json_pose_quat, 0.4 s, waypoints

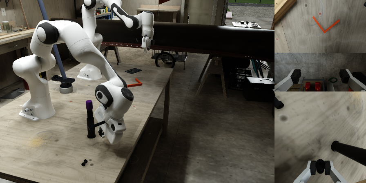R 557 -551 838, -50 3 -86, -72 53 44, 17. L 569 283 1072, 0 0 -100, 0 100 0, 80. Camera 1007 -1458 1511, -26 88 -40, 96 29 2
{"right": {"position": [0.557, -0.551, 0.838], "rotation": [0.222, 0.463, -0.848, -0.136], "gripper": 0.017}, "left": {"position": [0.569, 0.283, 1.072], "rotation": [0.001, -0.001, 1.000, -0.002], "gripper": 0.080}}

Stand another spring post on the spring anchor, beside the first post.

{"right": {"position": [0.553, -0.390, 0.876], "rotation": [0.356, 0.372, -0.852, -0.097], "gripper": 0.000}}
